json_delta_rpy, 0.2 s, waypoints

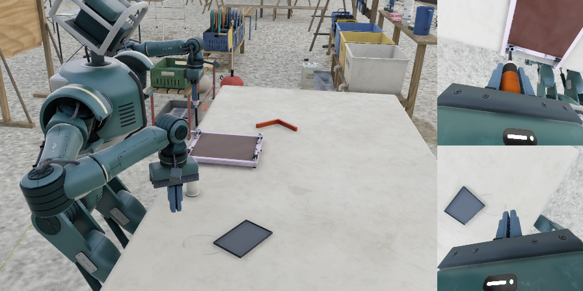R 330 -299 153, 1 0 -100, -86 -52 -1, 3. L 219 479 189, 0 0 -100, 1 -100 0, 30. Base. Camera 582 -1207 738, -14 90 -41, 99 16 1

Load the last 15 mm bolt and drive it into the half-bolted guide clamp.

{"right": {"position": {"x": 0.0, "y": -0.1, "z": -0.2}, "grip": 0.06}, "left": {"position": {"x": 0.8, "y": 0.6, "z": 0.0}, "rotation": {"roll": -0.2, "pitch": 0.0, "yaw": 0.0}, "grip": 0.00}}
